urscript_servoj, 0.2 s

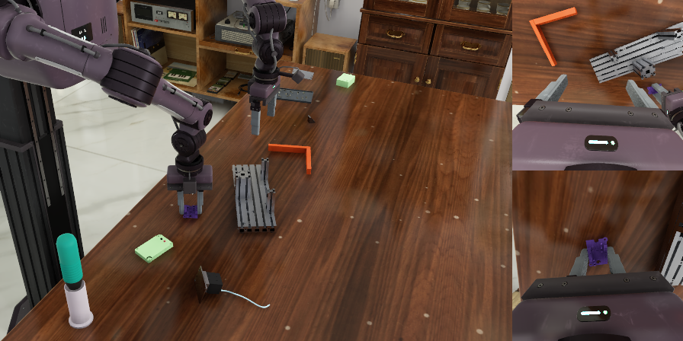R joints 80 -2 -126 86 -53 -8 -117, 357 35 20, 0 0 -100, 90 44 0, 35. L joints 104 54 -123 104 -68 3 -42, 457 282 183, 0 0 -100, 0 -100 0, 110. Torso joints 801. Base. Camera 890 -966 873, -28 79 -54, 93 36 4
servoj([1.3880, -0.0429, -2.2071, 1.4948, -0.9307, -0.1358, -2.0479]) # right
rq_move(174) # right
servoj([1.8188, 0.9451, -2.1453, 1.8238, -1.1781, 0.0459, -0.7268]) # left
rq_move(0) # left
set_torso([0.801])
set_base([0.000, 0.000, 0.0000])

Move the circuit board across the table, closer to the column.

servoj([1.3598, -0.0346, -2.1887, 1.4784, -0.9445, -0.1566, -2.0709]) # right
rq_move(255) # right
servoj([1.8196, 0.9459, -2.1451, 1.8246, -1.1786, 0.0461, -0.7269]) # left
